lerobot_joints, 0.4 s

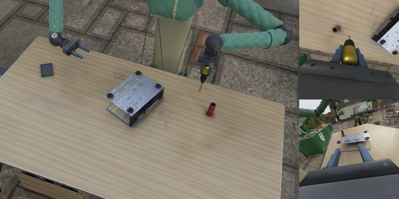R joints 42 75 -62 102 -10 54 -106, 686 -374 216, 17 98 -8, 99 -17 -1, 56. L joints 76 64 -68 116 -92 100 -129, 683 357 333, 0 0 -100, 0 -100 0, 37. Torso joints 715. Base. Camera 1972 364 1554, -62 -15 -77, -31 95 7
{"right_j1.pos": 41.9, "right_j2.pos": 74.8, "right_j3.pos": -62.2, "right_j4.pos": 101.8, "right_j5.pos": -9.9, "right_j6.pos": 53.9, "right_j7.pos": -106.5, "right_grip.pos": 51, "left_j1.pos": 76.1, "left_j2.pos": 64.1, "left_j3.pos": -68.4, "left_j4.pos": 116.1, "left_j5.pos": -92.0, "left_j6.pos": 100.4, "left_j7.pos": -129.3, "left_grip.pos": 33, "t1.pos": 715.2, "forward.pos": 0.0, "left.pos": 0.0, "turn_left.pos": 0.0}

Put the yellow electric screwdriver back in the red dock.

{"right_j1.pos": 41.9, "right_j2.pos": 74.8, "right_j3.pos": -62.2, "right_j4.pos": 101.8, "right_j5.pos": -10.0, "right_j6.pos": 53.9, "right_j7.pos": -106.4, "right_grip.pos": 51, "left_j1.pos": 72.2, "left_j2.pos": 70.5, "left_j3.pos": -68.5, "left_j4.pos": 113.4, "left_j5.pos": -94.1, "left_j6.pos": 96.4, "left_j7.pos": -138.5, "left_grip.pos": 1, "t1.pos": 715.3, "forward.pos": 0.0, "left.pos": 0.0, "turn_left.pos": 0.0}
